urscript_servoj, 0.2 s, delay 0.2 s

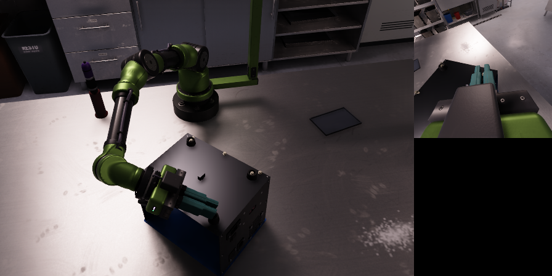R joints 35 62 35 47 12 90 -124, 613 -25 980, 32 87 -37, 94 -35 0, 8. Camera 1039 -63 1587, -72 7 -69, 13 99 -4
servoj([0.6122, 1.0776, 0.6144, 0.8270, 0.2152, 1.5718, -2.1628])
rq_move(232)

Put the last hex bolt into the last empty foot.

servoj([0.6161, 1.0775, 0.6164, 0.8410, 0.2197, 1.5616, -2.1680])
rq_move(255)
